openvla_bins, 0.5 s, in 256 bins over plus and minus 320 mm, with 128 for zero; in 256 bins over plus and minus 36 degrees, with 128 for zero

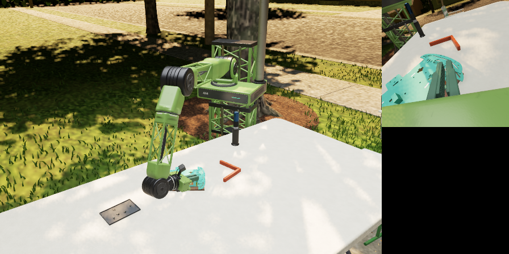R 33 235 1480, 75 -6 66, 64 30 -70, 6. Base. Camera 1641, -2 -91 -41

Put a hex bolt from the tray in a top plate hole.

128 129 128 128 128 128 50 128 128 128
